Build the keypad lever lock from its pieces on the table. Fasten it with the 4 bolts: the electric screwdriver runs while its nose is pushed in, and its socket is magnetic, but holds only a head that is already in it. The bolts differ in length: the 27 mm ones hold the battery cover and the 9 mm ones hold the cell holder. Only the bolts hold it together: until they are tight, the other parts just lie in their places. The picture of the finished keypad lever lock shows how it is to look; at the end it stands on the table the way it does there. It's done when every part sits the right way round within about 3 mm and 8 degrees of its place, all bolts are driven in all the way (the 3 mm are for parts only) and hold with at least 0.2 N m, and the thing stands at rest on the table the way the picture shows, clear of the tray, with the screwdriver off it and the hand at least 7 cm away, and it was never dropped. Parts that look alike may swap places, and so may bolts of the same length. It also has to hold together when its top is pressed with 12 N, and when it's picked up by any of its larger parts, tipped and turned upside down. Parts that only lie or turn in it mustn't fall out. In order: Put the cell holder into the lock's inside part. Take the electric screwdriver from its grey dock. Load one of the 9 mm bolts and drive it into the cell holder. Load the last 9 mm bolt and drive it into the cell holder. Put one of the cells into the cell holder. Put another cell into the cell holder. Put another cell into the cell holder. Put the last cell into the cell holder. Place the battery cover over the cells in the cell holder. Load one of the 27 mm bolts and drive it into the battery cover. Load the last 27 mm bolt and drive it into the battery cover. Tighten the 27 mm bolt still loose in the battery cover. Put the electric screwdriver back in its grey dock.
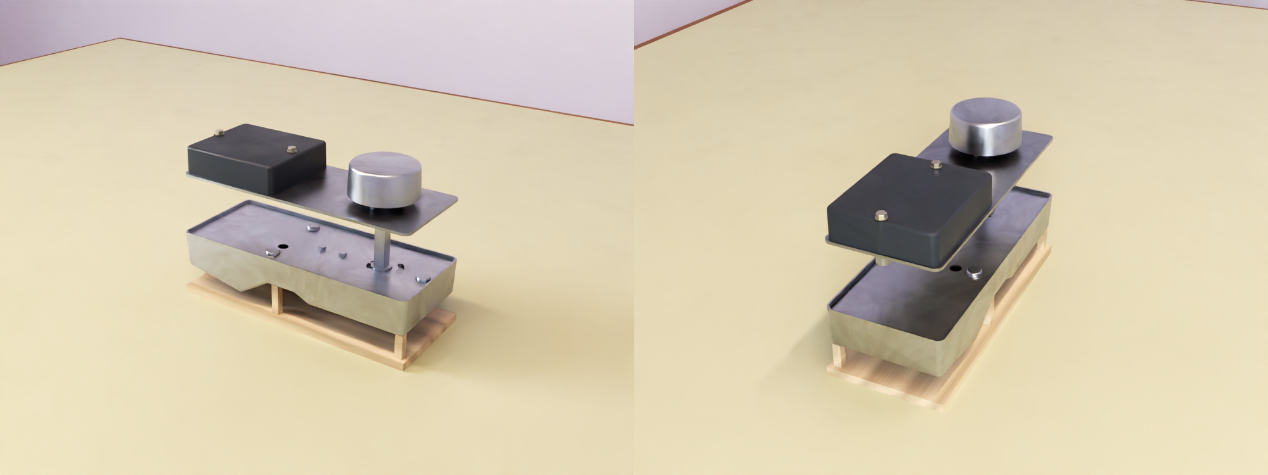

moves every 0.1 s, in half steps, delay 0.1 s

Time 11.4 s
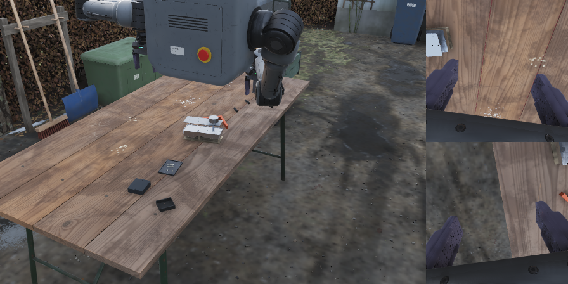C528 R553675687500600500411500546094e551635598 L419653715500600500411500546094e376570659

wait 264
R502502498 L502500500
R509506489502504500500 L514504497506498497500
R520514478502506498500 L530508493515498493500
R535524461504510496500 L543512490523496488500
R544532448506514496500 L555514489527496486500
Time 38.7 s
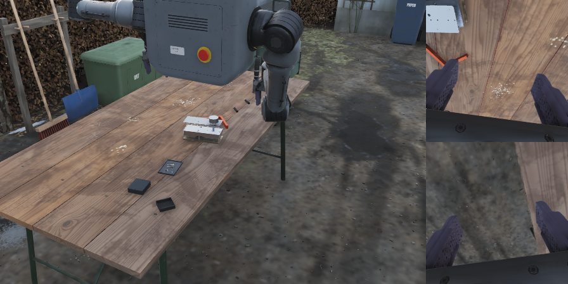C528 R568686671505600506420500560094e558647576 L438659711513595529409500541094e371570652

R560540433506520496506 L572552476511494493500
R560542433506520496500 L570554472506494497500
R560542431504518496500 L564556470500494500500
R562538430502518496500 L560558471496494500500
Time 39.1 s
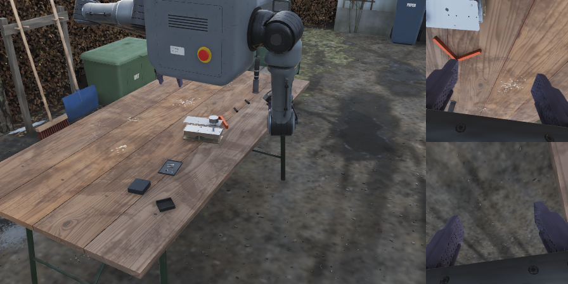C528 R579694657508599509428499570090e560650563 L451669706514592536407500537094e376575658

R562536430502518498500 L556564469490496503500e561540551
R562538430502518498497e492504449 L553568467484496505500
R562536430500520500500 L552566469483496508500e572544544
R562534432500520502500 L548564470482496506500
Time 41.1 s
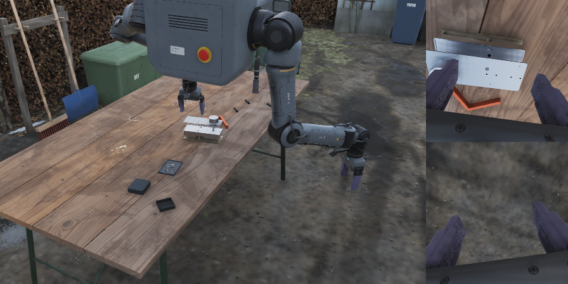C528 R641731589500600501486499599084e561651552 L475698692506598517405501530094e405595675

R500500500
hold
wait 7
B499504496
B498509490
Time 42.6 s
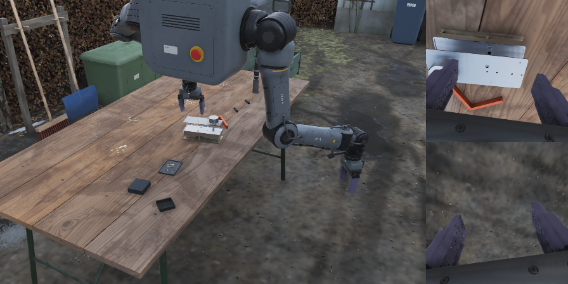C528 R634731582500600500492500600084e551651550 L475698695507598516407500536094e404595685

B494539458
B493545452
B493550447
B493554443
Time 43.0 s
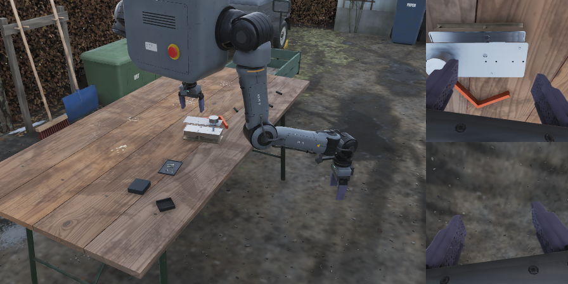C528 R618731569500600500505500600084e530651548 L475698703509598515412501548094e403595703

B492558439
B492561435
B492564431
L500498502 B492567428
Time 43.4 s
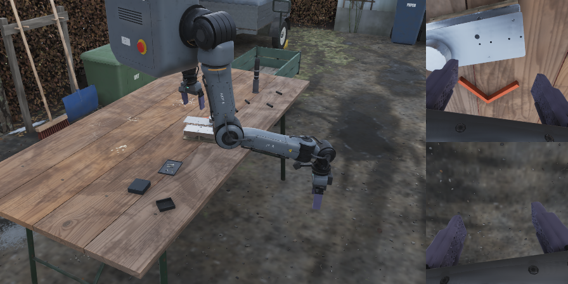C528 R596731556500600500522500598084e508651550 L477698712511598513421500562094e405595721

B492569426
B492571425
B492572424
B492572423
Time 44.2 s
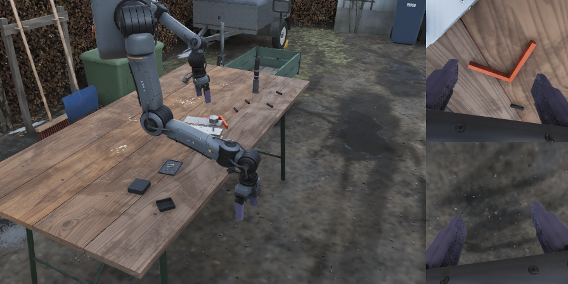C528 R527731542500600500563500578084e446651575 L490698734516598507457500590094e430595774

B492565431
B493562434
B493559437
B493555441
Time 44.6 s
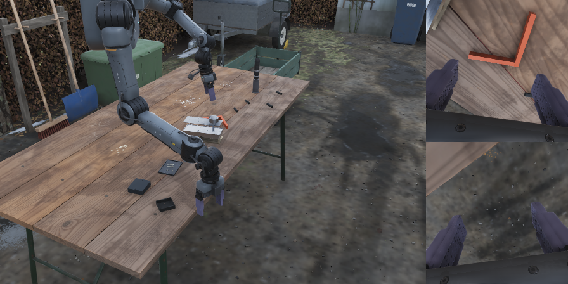C528 R490731548500600500580499560084e417651602 L500698743517598503480500598094e453595798

B493550446
B493545451
B494540457
B494536462
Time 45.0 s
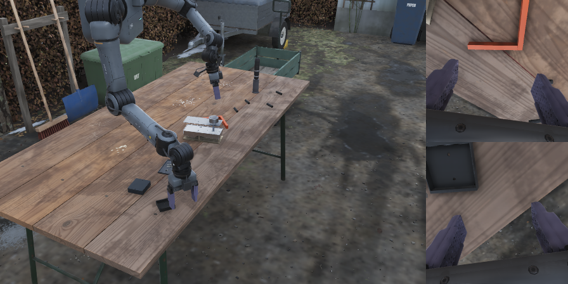C528 R469731555500600500588500548084e406651616 L507698747518598501494500600094e466595806

B495530468
B496524475
B497517482
B498511488
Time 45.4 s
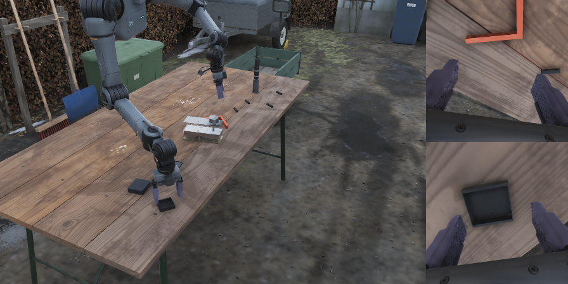C528 R455731562500600500592500539084e399651629 L512698749518598499504500600094e478595812

hold
hold
hold
hold
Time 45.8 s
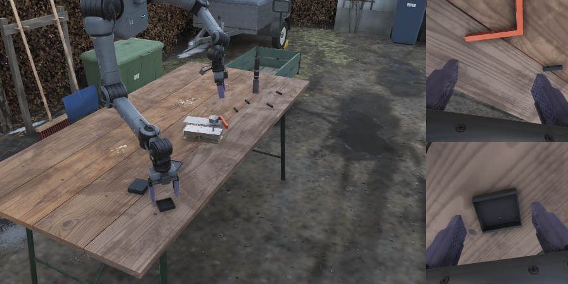C528 R453731563500600500593500537084e398651632 L513698749518598498506500600094e480595814

hold
hold
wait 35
R500502500500500500494
R502510496500498500500
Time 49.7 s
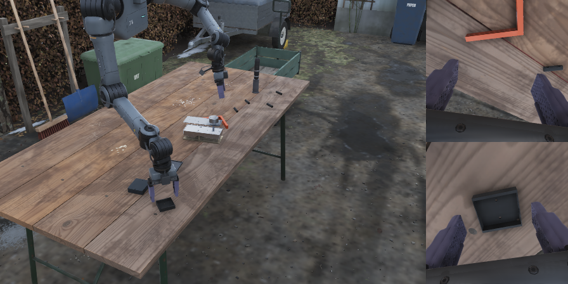C528 R453731563500600500593500537084e398651632 L513698749518598498506500600094e480595814

R503520492500496500492
R503522492
R502522496
R500524498
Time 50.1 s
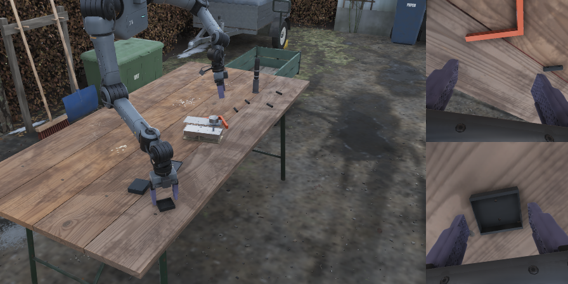C528 R453735562500600500592500539076e399651629 L513698749518598498506501600094e480595814

R500524500500498500500
R500518500
R500512500
R500506500
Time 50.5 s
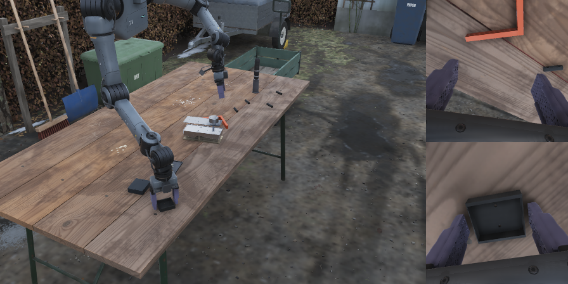C528 R453740562500600500592500540076e400650628 L513698749518598498506500600094e480595814

hold
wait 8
R500500500500500500460
R500500500500500500460
R500500500500500500460
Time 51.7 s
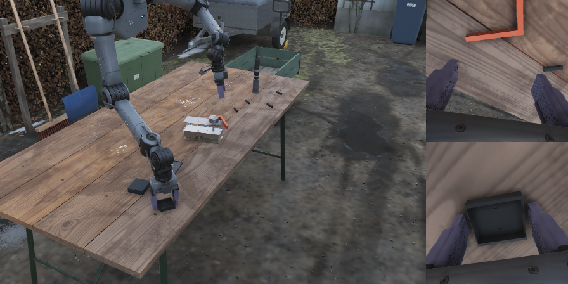C528 R453740562500600500592500540076e400650627 L513698749518598498506500600094e480595814

hold
R500500500500500500460
R500500500500500500490
R500500500500500500490
R500500500500500500490
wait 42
R500498500
R500486500
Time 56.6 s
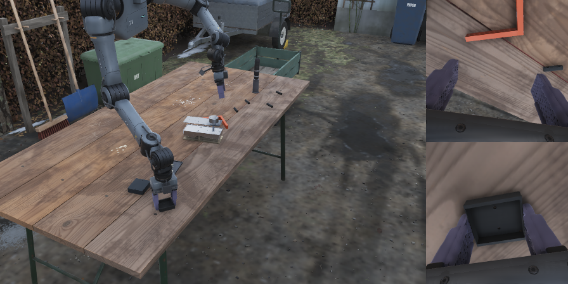C528 R453740562500600500592500540061e400650627 L513698749518598498506500600094e480595814

R500470502
R504456518500498500500
R505450536500494500500
R509456563500490500500
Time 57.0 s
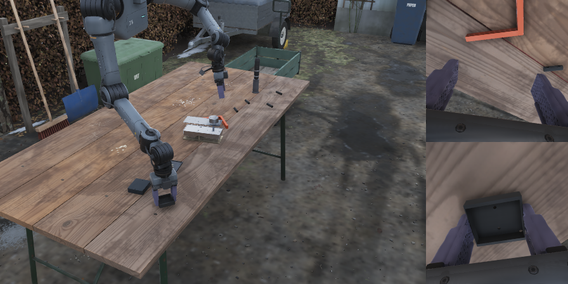C528 R454733564500600500591500541061e397651633 L513698749518598498506501600094e480595814

R511468585500486500500
R514476593500484500500
R516478591502482500500
R516478591502482500500
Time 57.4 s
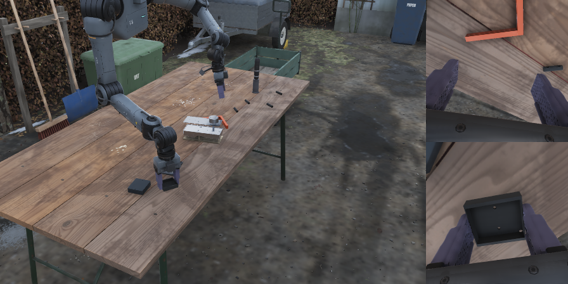C528 R456726580501600499587500549061e390652641 L513698749518598498506500600094e480595814

R516478591500484500500
R514480591500484500500
R514482589502482500500
R514480589502482500500
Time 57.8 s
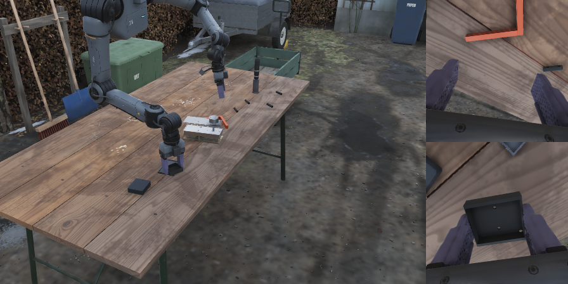C528 R459721602501600500579500561061e380651647 L513698749518598498506500600094e480595814

R512478591500484500500
R512478591500484500500
R514478591502484500500
R514480591502484500500
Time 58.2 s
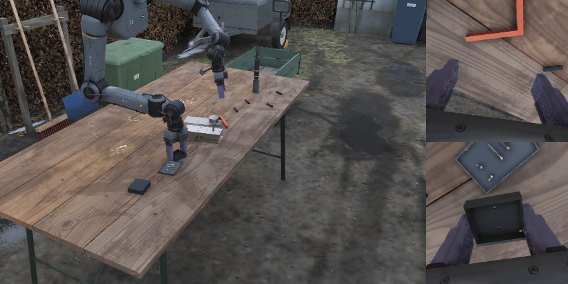C528 R462716620501600499572500570061e374650645 L513698749518598498506500600094e480595814

R514480593500482500500
R514482593500482500500
R516486591502484500500
R514486591502484500500
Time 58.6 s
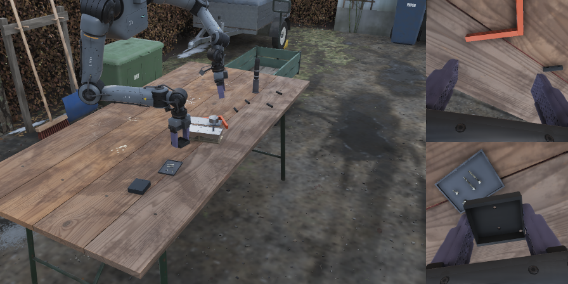C528 R465712643501600499561500580061e374650639 L513698749518598498506500600094e480595814

R512486593500484502500
R512484591500484502500
R514482593502482500500
R514482595502482500500
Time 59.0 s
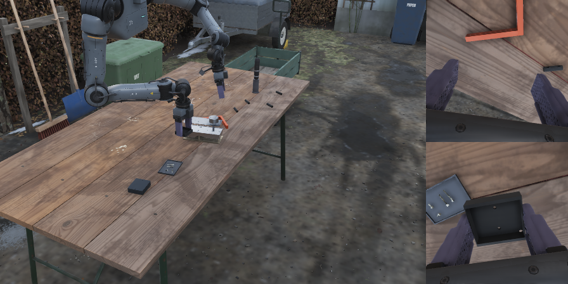C528 R467709661500600499552500586061e380651636 L513698749518598498506500600094e480595814

R516482597502484500500
R518480595502484500500
R518480593500482500500
R518482593500484500500
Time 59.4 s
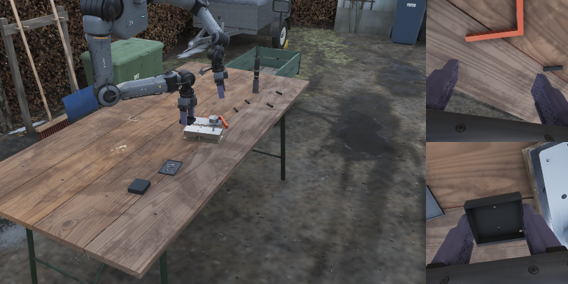C528 R471704684501600500539500592061e393652641 L513698749518598498506500600094e480595814

R518484591502484500500
R513488581502486500500
R508492568500488500500
R504504542500492500500
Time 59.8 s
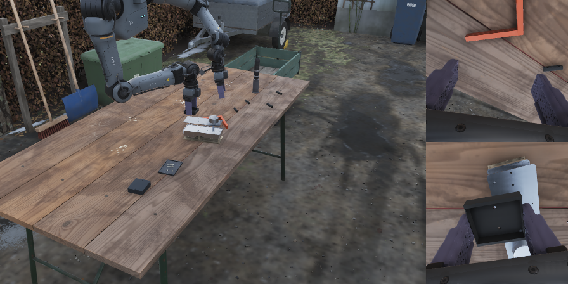C528 R474701701500600500529500596061e401651648 L513698749518598498506500600094e480595814

R502514518
R498512504
hold
hold
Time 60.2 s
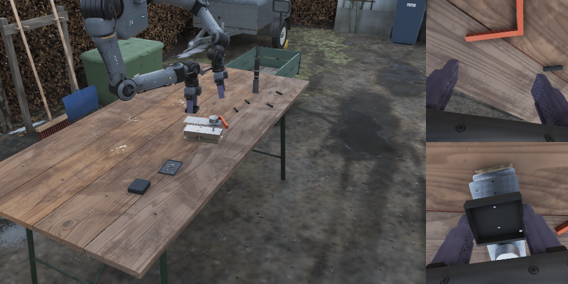C528 R474703707500600500525500597061e403650651 L513698749518598498506500600094e480595814

hold
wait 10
R500504500
R500516500
R500530502500500502500
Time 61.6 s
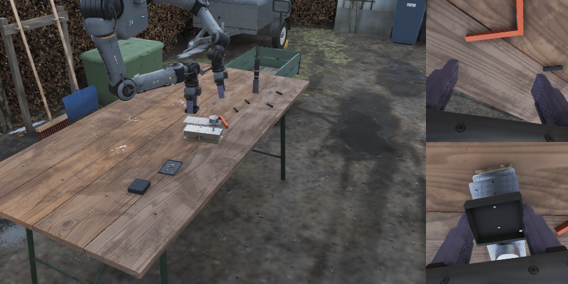C528 R474704707500600500525500597061e403650651 L513698749518598498506500600094e480595814

R502538502
R502540500
R500532498500498500500
R500524500
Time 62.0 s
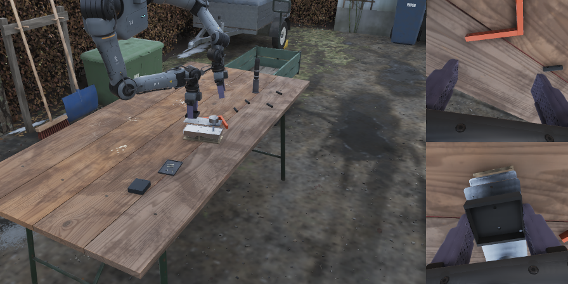C528 R475711707499600500525500597061e403650652 L513698749518598498506500600094e480595814

R500518502
R500512502
R500506500
R500506500
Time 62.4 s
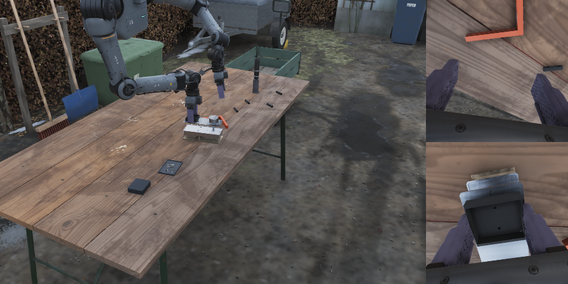C528 R474715707499600500525500597061e403650652 L513698749518598498506500600094e480595814

R500506500
R500508500
hold
hold
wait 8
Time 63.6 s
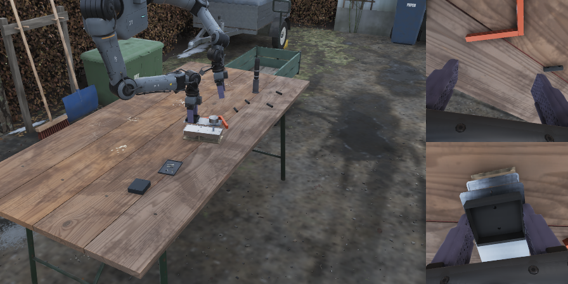C528 R474715707500600500525500597061e403650652 L513698749518598498506501600094e480595814

hold
R500502502
R498498502
R498498500
hold
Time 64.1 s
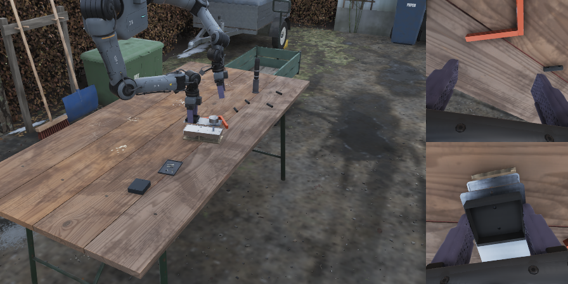C528 R474716707499600500525500597061e403650652 L513698749518598498506500600094e480595814

hold
R500502500
R500504500
R500506500
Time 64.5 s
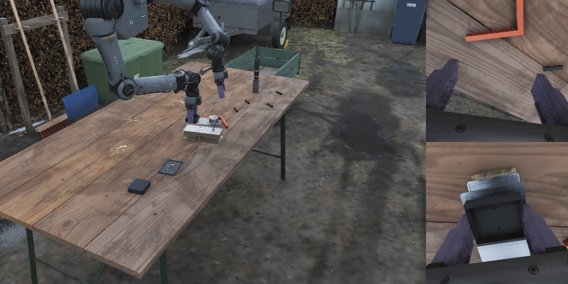C528 R474716707499600500525500597061e403650652 L513698749518598498506501600094e480595814

hold
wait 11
R498504500500502502515
hold
hold
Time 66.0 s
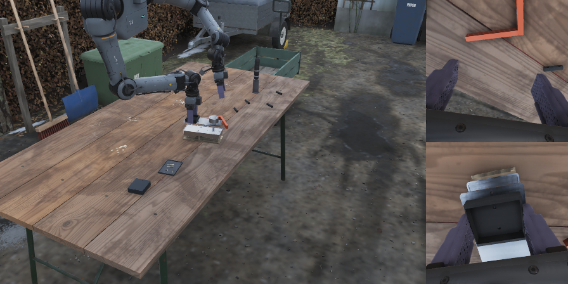C528 R474716707500600500525500597061e403650652 L513698749518598498506500600094e480595814

R498506500500500500500
hold
R502500500
hold
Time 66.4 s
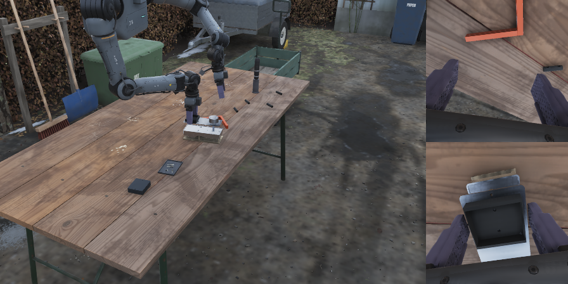C528 R474716707500600500525500597076e403650652 L513698749518598498506500600094e480595814

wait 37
R500498500
R500490500e502492498 L500492500
R500476500e502476498 L500476500e500476500
R500462500e500458500 L502460500e500460500
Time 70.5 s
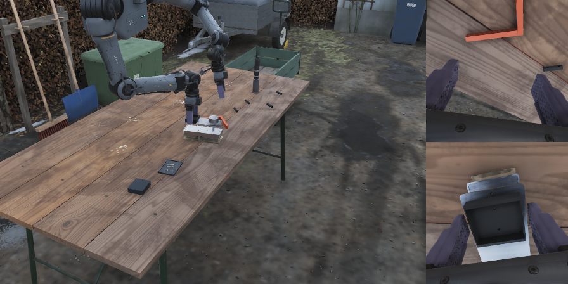C528 R474715707499600500525500597076e403650652 L513698749518598498506500600094e480595814

R500452500e500448502 L500452500e500450500
R500452500e500448502 L500450500e500448500
R500458500e502452500 L500458500e500456498
R500470500e502462500 L500470500
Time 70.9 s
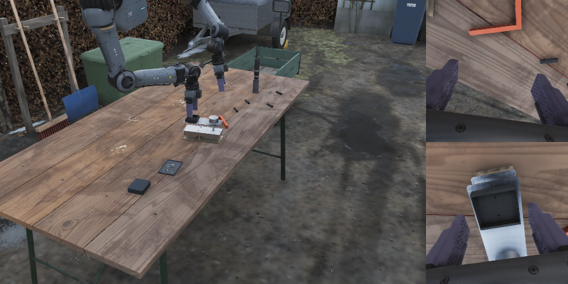C528 R474706707499600500525500597076e403640652 L513687749518598498506501600094e480585814

hold
hold
hold
hold
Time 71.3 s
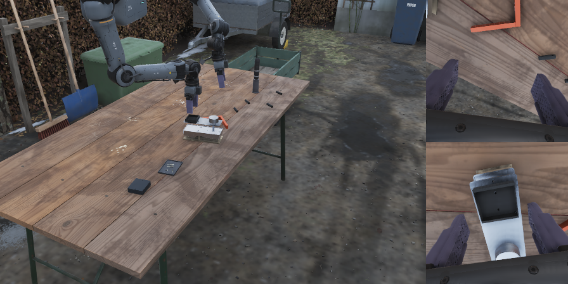C528 R474702707499600500525500597076e403636652 L513684749518598498506500600094e480580813

R500498500
hold
hold
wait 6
L500500504
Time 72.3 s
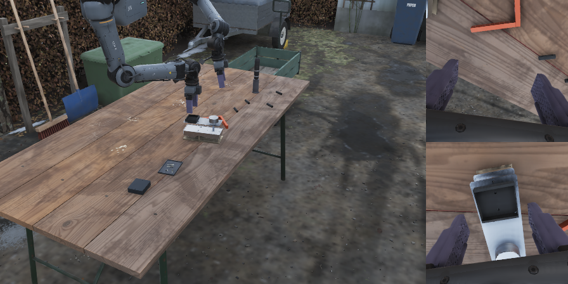C528 R474702707500600500525500597076e403636652 L513684749518598498506500600094e480580813

L500498518500496500500
L499496536500492502496
L499494558500488502500
L500494574500484504492
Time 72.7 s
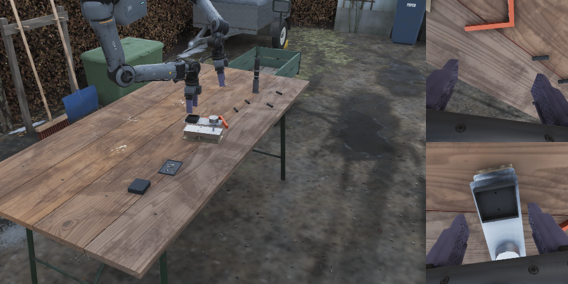C528 R474702707500600500525500597076e403636652 L513683755517599499502500600094e478579816

L497494587500482504500
L496494593500480504496
L494492595498480504500
L496490595498480504495
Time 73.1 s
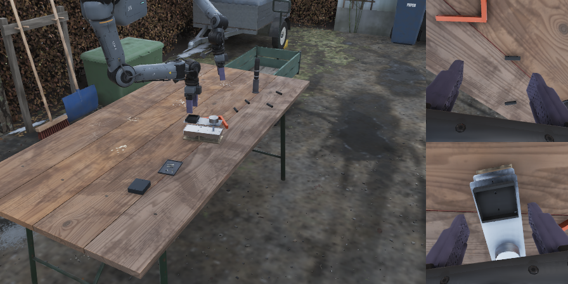C528 R474702707499600501525500597076e403636652 L512681776514599501486501599082e467573828

L496492595500480504500
L496494595500480504495
L496492595498480504500
L498490595498478504496
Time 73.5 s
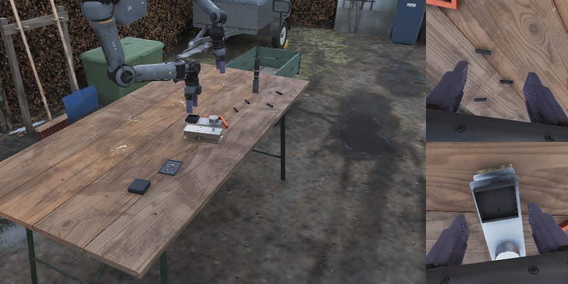C528 R474702707499600501525500597076e403636652 L511679797510599502471501596072e459567835

L498490595498478504500
L498492595498480504497
L498492597498480504500
L498490595498480502500
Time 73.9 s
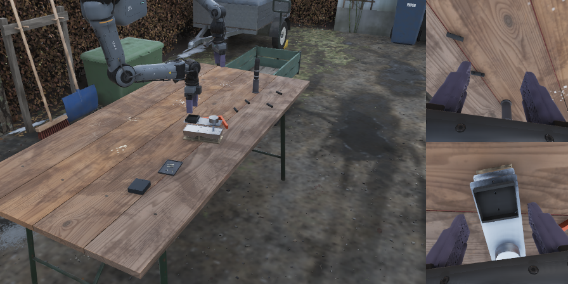C528 R474702707499600501525500597076e403636652 L511678816507600503458501591065e454563838

L498490595498480502500
L496490595498480504496
L496492595498480504500
L496492595498478504500
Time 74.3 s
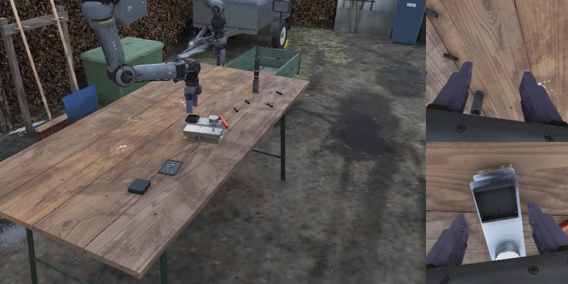C528 R474702707500600501525500597076e403636652 L510675839504600502443501582061e449560840

L496494593498480504500
L496494589498480502500
L497494577498482502500
L497492562500486502503
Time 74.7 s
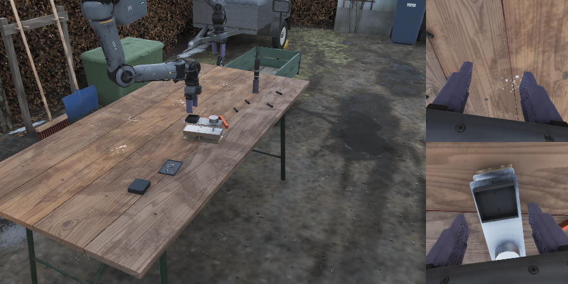C528 R474702707500600500525500597076e403636652 L509674857502600500432501573061e450561840

L500494544500492502500
L500498526500496500500
L503500510500498500500
L500500504500498500503
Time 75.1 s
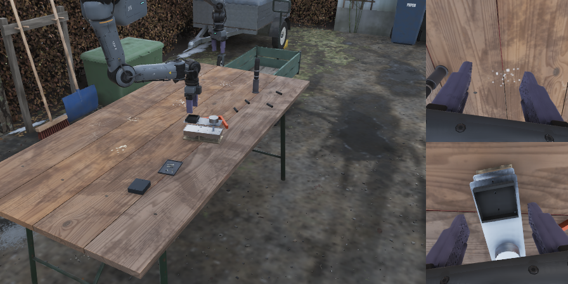C528 R474702707500600500525500597076e403636652 L509673865501600500428501569064e452563839

L500500500500500500496
hold
L500500500
L500500500500500500505
